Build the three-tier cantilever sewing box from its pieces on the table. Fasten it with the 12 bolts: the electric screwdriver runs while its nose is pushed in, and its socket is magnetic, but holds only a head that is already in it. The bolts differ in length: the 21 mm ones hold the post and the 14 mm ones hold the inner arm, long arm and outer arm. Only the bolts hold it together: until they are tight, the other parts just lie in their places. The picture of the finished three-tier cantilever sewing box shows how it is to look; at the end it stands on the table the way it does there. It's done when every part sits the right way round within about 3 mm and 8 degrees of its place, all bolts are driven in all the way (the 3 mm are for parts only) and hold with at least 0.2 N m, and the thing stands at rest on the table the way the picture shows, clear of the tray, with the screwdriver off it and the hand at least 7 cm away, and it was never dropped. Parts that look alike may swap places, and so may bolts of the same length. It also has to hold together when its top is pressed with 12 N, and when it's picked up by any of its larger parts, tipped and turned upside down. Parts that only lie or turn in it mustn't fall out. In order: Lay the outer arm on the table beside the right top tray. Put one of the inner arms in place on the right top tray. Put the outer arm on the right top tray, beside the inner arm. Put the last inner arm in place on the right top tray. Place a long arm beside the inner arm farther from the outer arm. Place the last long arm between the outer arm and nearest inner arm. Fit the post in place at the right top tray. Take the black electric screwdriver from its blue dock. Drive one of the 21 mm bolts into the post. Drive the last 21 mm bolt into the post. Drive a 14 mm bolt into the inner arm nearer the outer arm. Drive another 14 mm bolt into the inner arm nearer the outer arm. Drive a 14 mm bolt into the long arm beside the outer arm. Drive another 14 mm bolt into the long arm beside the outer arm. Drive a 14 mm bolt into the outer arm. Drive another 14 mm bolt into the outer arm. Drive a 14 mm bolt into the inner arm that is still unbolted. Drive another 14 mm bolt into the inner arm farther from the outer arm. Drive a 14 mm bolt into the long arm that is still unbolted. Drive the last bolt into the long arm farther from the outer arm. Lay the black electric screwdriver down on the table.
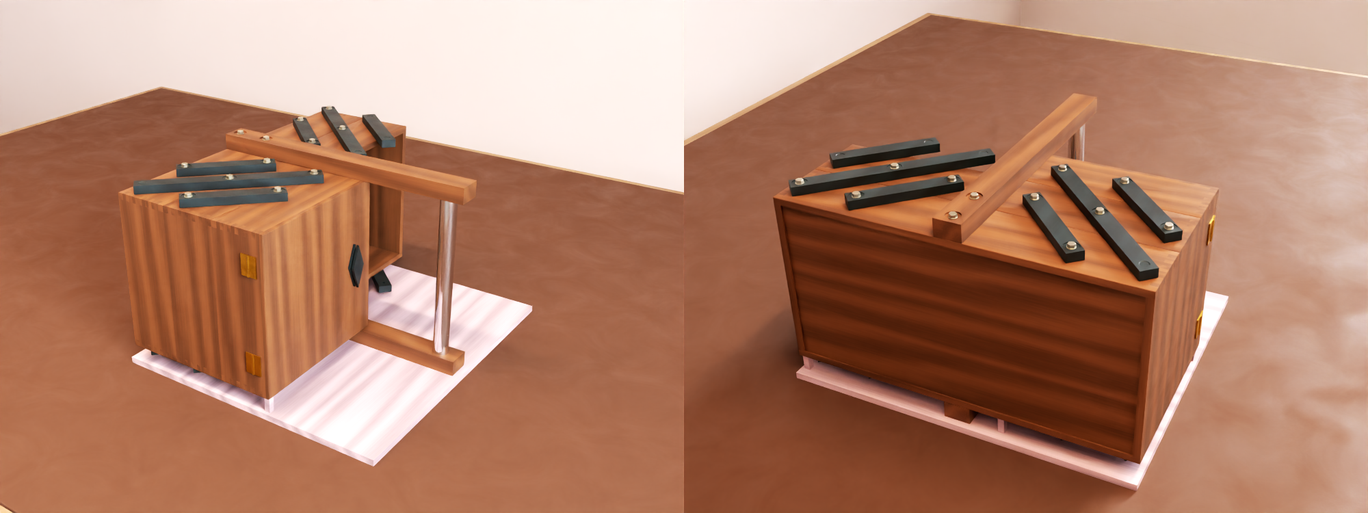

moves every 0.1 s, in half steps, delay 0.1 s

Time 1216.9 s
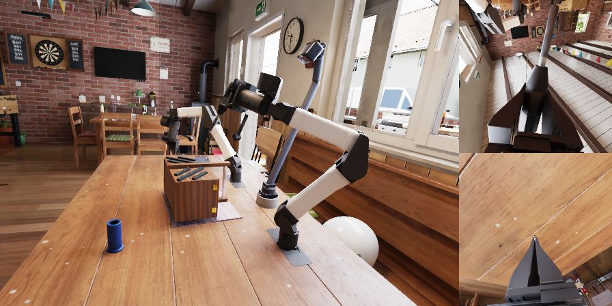C514 R420595605474595480488477404001 L490508474438483577426478436034

R480450339464520502500
R484448340462520502500
R488446340462518498500
R492444340462518498500
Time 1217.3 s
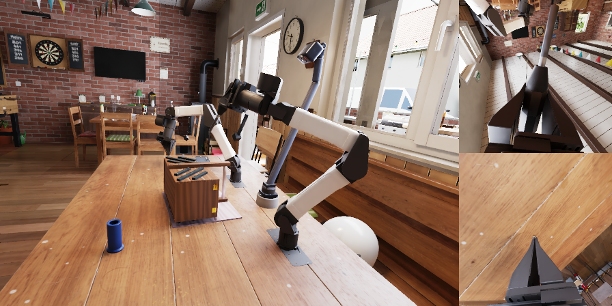C514 R417591584474591468482463409001 L490508474438483577426478436034

R498440341460516494500
R506440340461516492500
R516436341459516490500
R526434344459514486500
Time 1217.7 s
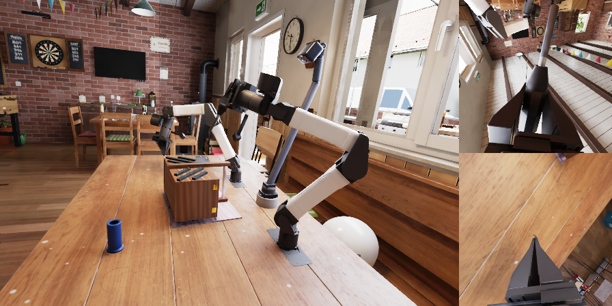C514 R417586563476587456477451416001 L490508474438483577426478436034

R534430345459514484500
R538428345460512482500
R545428350460512478500
R553426353460510476500
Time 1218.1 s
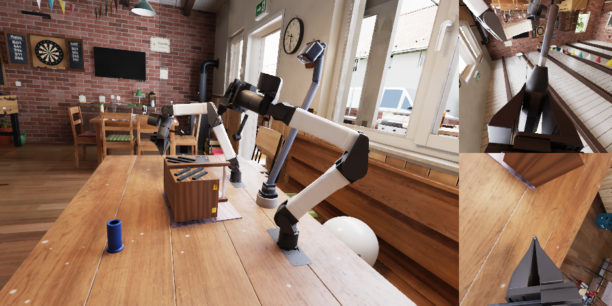C514 R421580543481581444470441425001 L490508474438483577426478436034

R562426358463508472500
R568424362463508470500
R576422365465506466500
R582422365465504464500
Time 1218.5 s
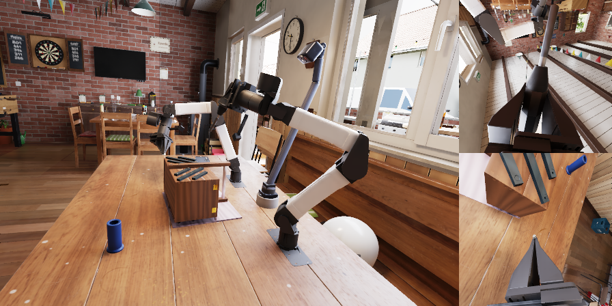C514 R429573523490574433461436434001 L490508474438483577426478436034

R585422370468502461500
R591422374468500457500
R596422381470498455500
R601420390473498451500
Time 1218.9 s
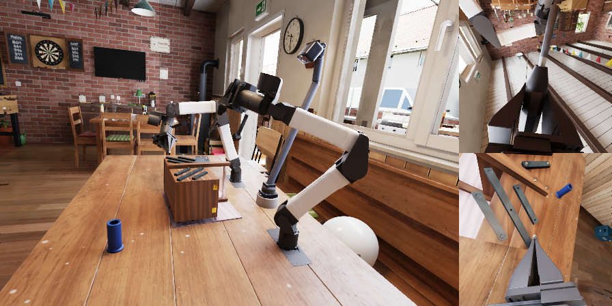C514 R441565505503566425451436441001 L490509474438483577426478436034

R608420400475496449500
R614420407477494447500
R619420415481492446500
R622418422483488444500
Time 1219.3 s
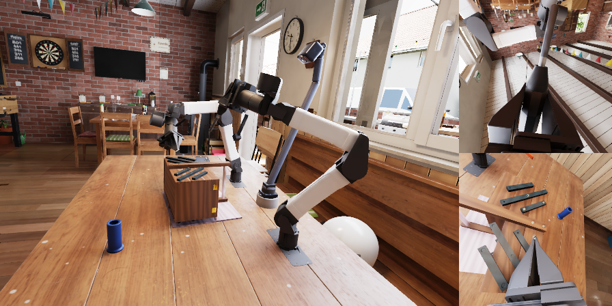C514 R455557491519557420440442444001 L490509474438483577426478436034

R626418430487488446500
R629416441491486447500
R623414454495486453500
R610408469496486463500
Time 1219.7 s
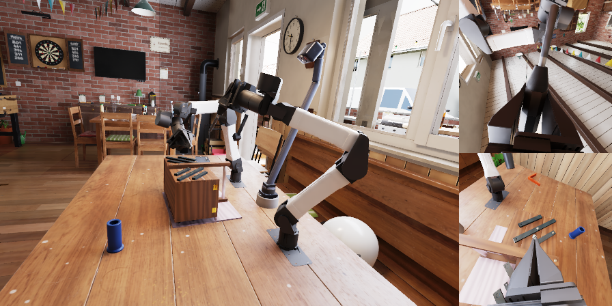C514 R472549480537548421433455441001 L490509474438483577426478436034

R584416482498492476500
R557428492501498488500
R538436498500502498500
R528440503498502502500
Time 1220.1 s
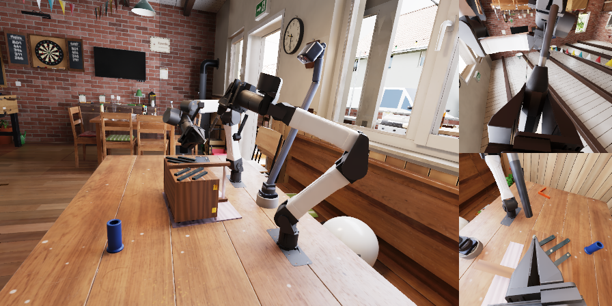C514 R483542476546544423432463437001 L490509474438483577426478436034

R521452506498502504500
hold
hold
hold
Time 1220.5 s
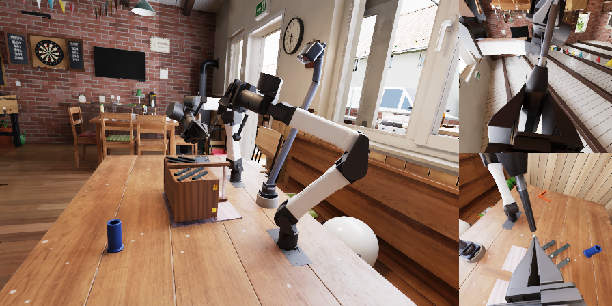C514 R485538476546543422431462438001 L490509474438483577426478436034

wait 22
L519434494
R508480501496500500500 L513438495507500527500
R504480498492498495500 L504440496508498523500
L500444498508498521500
R504476496491498493500 L498446498
R506472499488496495500 L496452498506498519500
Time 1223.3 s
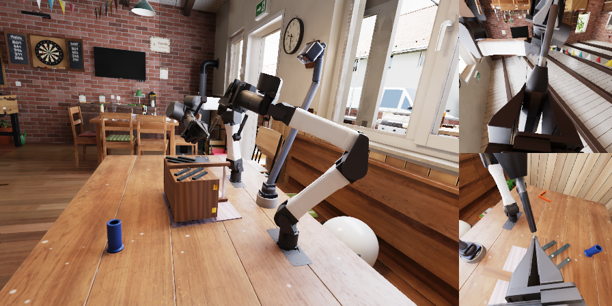C514 R485537476546543422431463438001 L490509474438484577426478436034

R508468499486496495500 L496458496506498517500
R512466501486494497500 L498462496507496515500
R514464501486494497500 L499466494505496513500
R514462501 L497468494
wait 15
R514466501 L499466494
R514472499492496495500
R518472500 L501468494
R526464503488492495500 L499472494503496512500
